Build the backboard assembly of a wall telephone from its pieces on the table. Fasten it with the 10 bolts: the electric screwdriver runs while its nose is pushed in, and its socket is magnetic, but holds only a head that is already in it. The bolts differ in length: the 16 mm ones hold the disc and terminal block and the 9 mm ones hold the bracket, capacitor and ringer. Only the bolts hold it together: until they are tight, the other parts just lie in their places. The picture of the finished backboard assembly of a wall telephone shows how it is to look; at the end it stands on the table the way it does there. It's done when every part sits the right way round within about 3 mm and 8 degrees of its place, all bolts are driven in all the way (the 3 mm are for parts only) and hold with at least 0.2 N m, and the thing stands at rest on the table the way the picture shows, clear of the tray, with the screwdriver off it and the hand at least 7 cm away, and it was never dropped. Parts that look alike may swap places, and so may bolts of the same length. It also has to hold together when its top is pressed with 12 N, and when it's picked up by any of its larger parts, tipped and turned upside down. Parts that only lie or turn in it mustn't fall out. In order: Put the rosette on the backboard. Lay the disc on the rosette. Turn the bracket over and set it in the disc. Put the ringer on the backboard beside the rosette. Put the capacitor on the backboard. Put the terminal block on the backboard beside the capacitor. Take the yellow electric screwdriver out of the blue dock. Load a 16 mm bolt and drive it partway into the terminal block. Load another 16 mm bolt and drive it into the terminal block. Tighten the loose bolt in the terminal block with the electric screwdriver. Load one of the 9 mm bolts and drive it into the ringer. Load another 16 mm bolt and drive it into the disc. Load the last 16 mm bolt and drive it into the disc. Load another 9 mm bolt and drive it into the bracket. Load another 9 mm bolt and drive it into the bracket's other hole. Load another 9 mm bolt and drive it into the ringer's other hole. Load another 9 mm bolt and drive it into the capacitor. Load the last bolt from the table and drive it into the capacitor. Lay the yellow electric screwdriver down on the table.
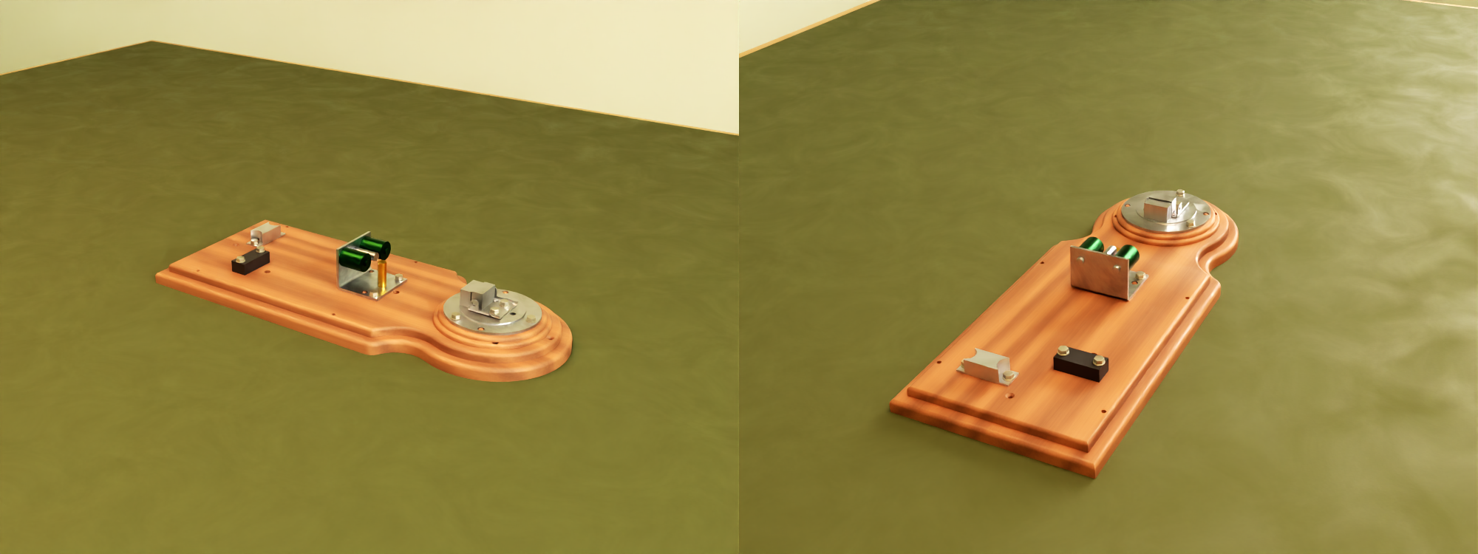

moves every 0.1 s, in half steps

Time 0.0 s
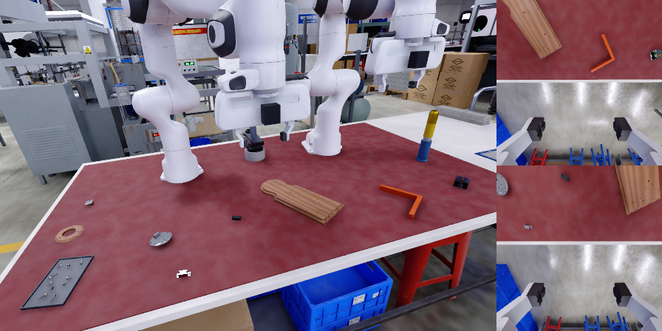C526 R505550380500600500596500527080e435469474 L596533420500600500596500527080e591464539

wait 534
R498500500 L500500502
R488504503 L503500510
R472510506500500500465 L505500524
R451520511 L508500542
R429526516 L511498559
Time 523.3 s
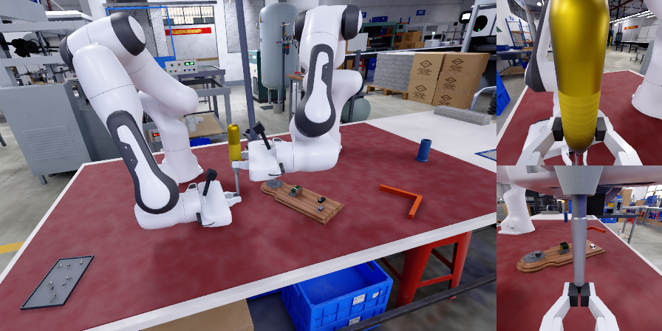C526 R487606414596500527527500404003e404496435 L484574414400499499499500600034e566490493

R500500500500500500512
hold
hold
hold
hold
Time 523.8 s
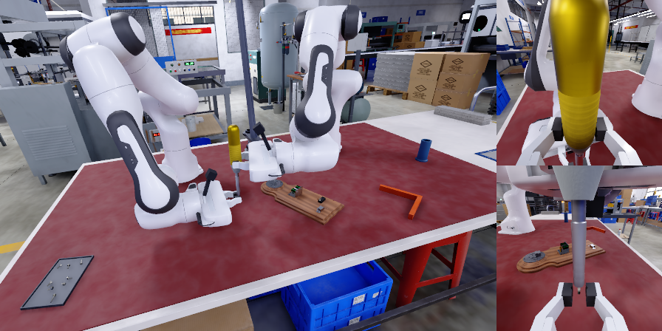C526 R487606414596500527527500404015e404496435 L484575414400500499499500600034e566490493

hold
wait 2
L504496502
R500498500 L510494503
R508494502500500502500 L526492506e505488510
R516486505498500504497 L543492510
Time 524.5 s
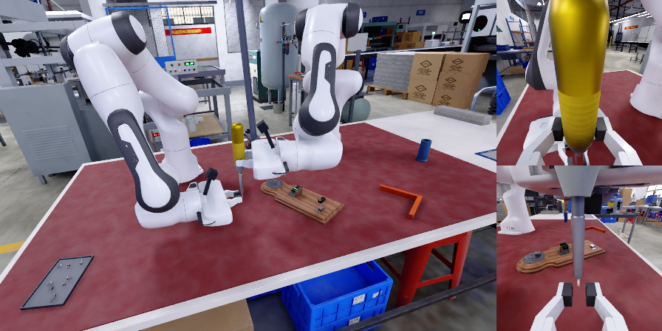C526 R487605414596501527527500404015e404495436 L486574415400500499499500600034e567489494

R535472508497500510509 L565496516
R552460507495500516500 L585500521
R567452514493498520497 L600508524
R571452520493500522497 L604514526
R577460522493500524500 L604514528
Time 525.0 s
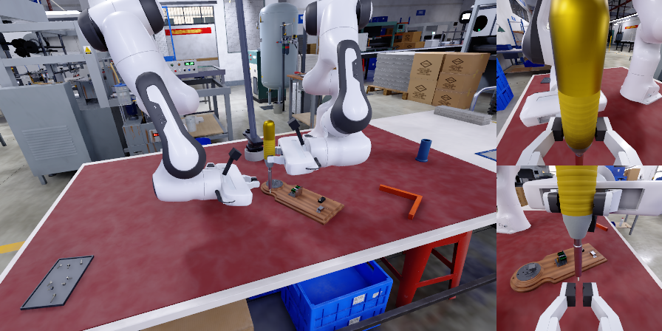C526 R501595417595515527527500404008e415482447 L508575420400500498498501600034e575483497

R579472521493500524500 L604514528
R577490520493500524497 L604514528e528494500
R573508518491500525500 L604516526
R573528518491500523500 L604516526502502502500
R577544520493500522504e536528468 L602516528
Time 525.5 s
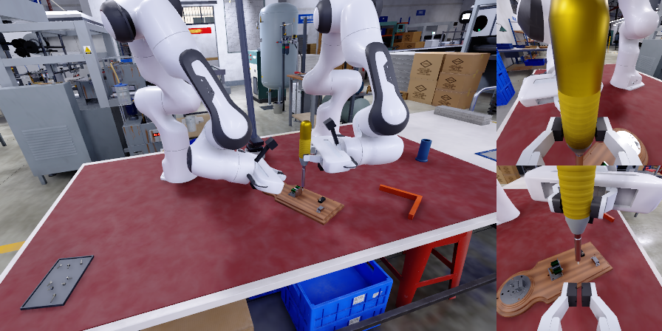C526 R521594422589537526528500404005e428478454 L536579428400499498498500600034e584481497

R579562521493502524500 L594518527
R581574523491502525500 L581522521
R573580520493500522500 L561528514
R559576513495500518500 L541534510
R539562508495502514500 L520530503
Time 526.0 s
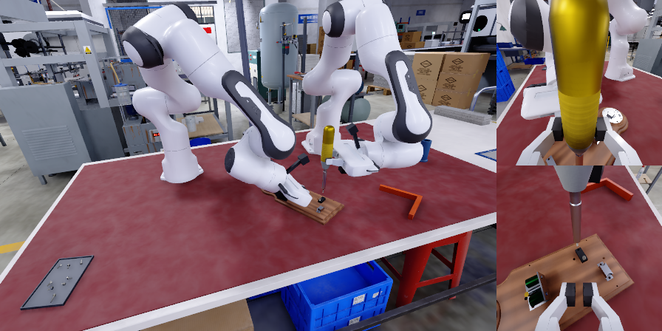C526 R541614428579556524528501404009e442492442 L555586433400499499499500600034e590484493

R524548507497502510500 L506522500
R512530501 L500512498
R504518498 L500508498
hold
hold
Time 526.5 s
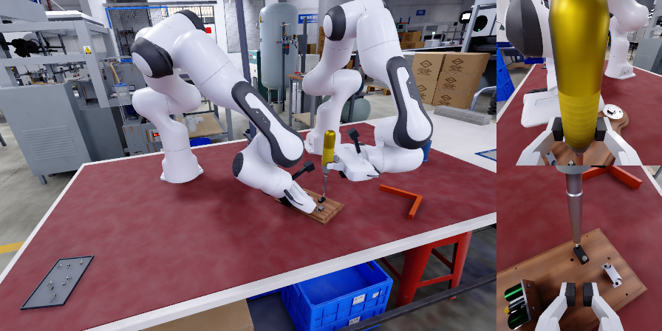C526 R544619428578559522527500404009e447497439 L555589433400499499499500600034e590487491

hold
hold
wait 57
L500500500
L500502502
hold
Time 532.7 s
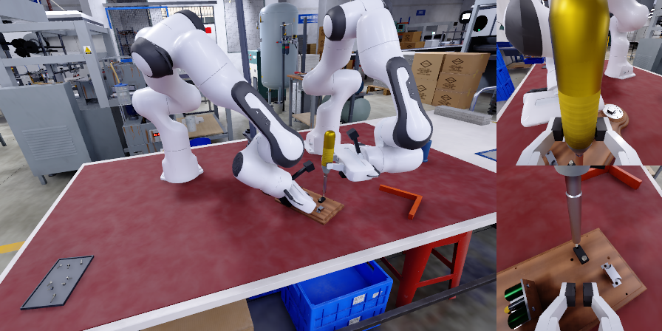C526 R544619428578559522527500404009e447497439 L555590433400499499499500600034e590487491

L500502500
L500502498498500500500
L500504500
L500504500
hold
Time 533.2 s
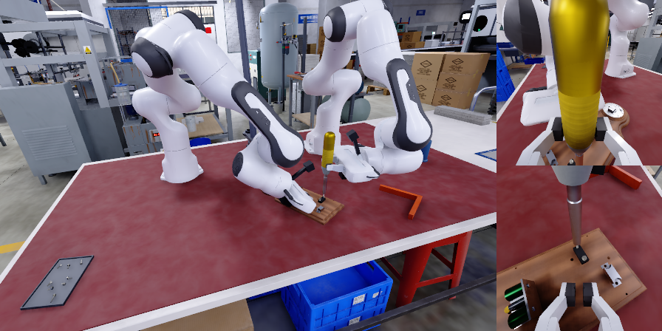C526 R544619428578559522527500404009e447497439 L555591433400499499499500600034e590488490

L500502498
L500502498
L500504500
hold
hold
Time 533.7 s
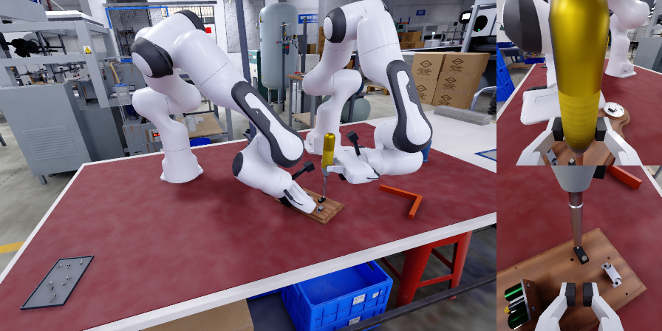C526 R544619428578559522527500404009e447497439 L555591433400499499499500600034e590488489

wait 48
L500500500
L500502500
hold
L500502500
L500502500
L500504500
